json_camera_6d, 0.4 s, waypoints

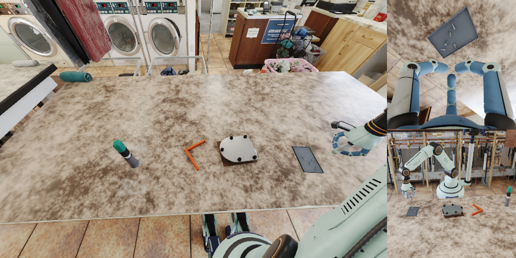R 629 97 566, -1 62 78, 92 -31 26, 15, tips 0 -16 132, 14 8 132, -14 8 132. Base. Camera 639, 0 -62 -78
{"arm": {"position": [0.629, 0.097, 0.566], "rotation": [-0.401, -0.720, 0.567, 0.916, -0.308, 0.257], "gripper": 0.015, "thumb": [0.000, -0.016, 0.132], "index": [0.014, 0.008, 0.132], "middle": [-0.014, 0.008, 0.132]}, "base": [0.000, 0.000, 0.000]}

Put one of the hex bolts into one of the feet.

{"arm": {"position": [0.626, 0.105, 0.577], "rotation": [-0.433, -0.708, 0.558, 0.901, -0.333, 0.276], "gripper": 0.007, "thumb": [0.000, -0.012, 0.131], "index": [0.009, 0.005, 0.130], "middle": [-0.009, 0.006, 0.130]}, "base": [0.000, 0.000, 0.000]}
